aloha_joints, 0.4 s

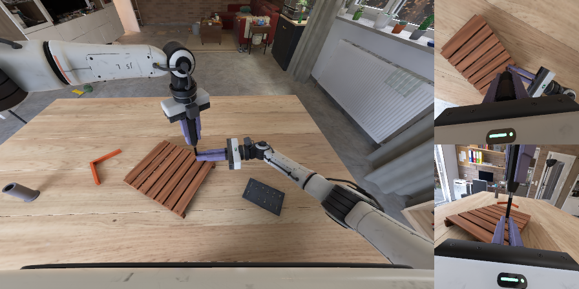R joints 41 17 -59 53 -43 61 -107, 499 73 83, -3 99 -11, 100 3 0, 10. L joints 101 21 -103 85 -79 82 96, 501 86 194, -1 0 -100, 57 -82 0, 29. Torso joints 375. Base. Head 0 50. Camera 147 0 580, 64 0 -77, 0 -100 0
[1.762, 0.375, -1.805, 1.476, -1.375, 1.429, 1.670, 0.23, 0.717, 0.290, -1.022, 0.926, -0.742, 1.058, -1.864, 0.08, 0.375, 0.000, 0.000, 0.000, -0.001, 0.873]

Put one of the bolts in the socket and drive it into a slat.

[1.765, 0.375, -1.803, 1.476, -1.373, 1.431, 1.670, 0.00, 0.709, 0.369, -1.007, 0.996, -0.734, 1.078, -1.838, 0.07, 0.375, 0.000, 0.000, 0.000, -0.001, 0.874]
